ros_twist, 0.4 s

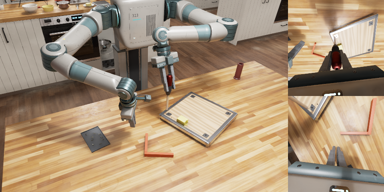R 569 -269 77, -20 17 -96, 79 -56 -26, 7. L 539 -55 209, 35 5 -93, -15 99 -1, 32. Camera 1320 -555 820, -74 34 -58, 42 91 0

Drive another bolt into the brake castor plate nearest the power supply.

right_twist: {linear: {x: -0.029, y: -0.223, z: -0.024}, angular: {x: -0.42, y: 0.15, z: -0.60}}
right_gripper: {position: 0.009}
left_twist: {linear: {x: 0.001, y: 0.001, z: -0.024}, angular: {x: 0.00, y: 0.00, z: 0.00}}
left_gripper: {position: 0.022}
